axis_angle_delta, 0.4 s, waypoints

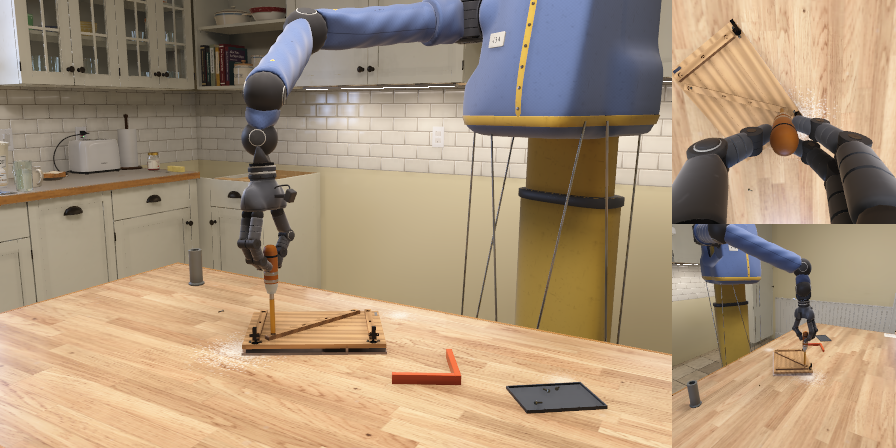R 915 24 198, 0 10 -99, 95 31 3, 17, tips 0 -24 175, 15 19 177, -15 12 176. Base. Camera 1483 1174 523, -53 -83 -19, -84 54 0

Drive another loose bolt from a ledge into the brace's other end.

position: 0.1 0.3 -0.3; rotation: -0.99 0.11 0.07 0.7; gripper: 0.3; thumb: 0.0 1.9 -0.8; index: 0.0 -2.3 -1.0; middle: 0.0 -0.6 -0.3
base: 0.0 0.0 0.0
